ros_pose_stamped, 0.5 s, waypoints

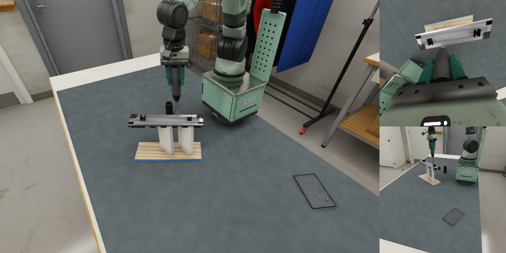R 363 62 1113, 0 0 -100, 84 -54 0, 37. Camera 703 676 1482, -42 -64 -65, -84 55 0
pose: {position: {x: 0.3626, y: 0.0624, z: 1.1130}, orientation: {x: 0.879, y: 0.478, z: -0.003, w: 0.000}}
gripper: {position: 0.0371}

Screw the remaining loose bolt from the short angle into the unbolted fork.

pose: {position: {x: 0.3624, y: 0.0624, z: 1.1131}, orientation: {x: 0.879, y: 0.478, z: -0.001, w: -0.001}}
gripper: {position: 0.0006}
